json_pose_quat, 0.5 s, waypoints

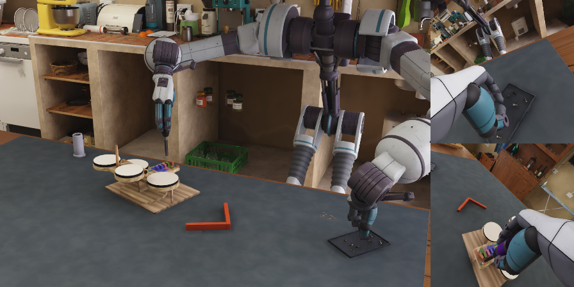R 626 -394 974, 0 -3 -100, 94 34 -1, 25, tips 22 34 153, 33 79 154, 9 80 154. L 731 305 789, -4 2 -100, 91 41 -3, 0, tips 24 -45 133, 27 -72 136, 9 -54 93. Base. Camera 2017 472 1547, -84 -41 -37, -44 90 0
{"right": {"position": [0.626, -0.394, 0.974], "rotation": [0.008, 0.573, 0.820, -0.012], "gripper": 0.025, "thumb": [0.022, 0.034, 0.153], "index": [0.033, 0.079, 0.154], "middle": [0.009, 0.080, 0.154]}, "left": {"position": [0.731, 0.305, 0.789], "rotation": [0.023, -0.544, -0.839, 0.002], "gripper": 0.000, "thumb": [0.024, -0.045, 0.133], "index": [0.027, -0.072, 0.136], "middle": [0.009, -0.054, 0.093]}, "base": [0.000, 0.000, 0.000]}

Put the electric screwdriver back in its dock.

{"right": {"position": [0.623, -0.426, 0.979], "rotation": [0.011, 0.605, 0.796, -0.010], "gripper": 0.010, "thumb": [0.025, 0.060, 0.145], "index": [0.031, 0.068, 0.150], "middle": [0.009, 0.067, 0.148]}, "left": {"index": [0.027, -0.072, 0.135], "middle": [0.009, -0.055, 0.092]}}
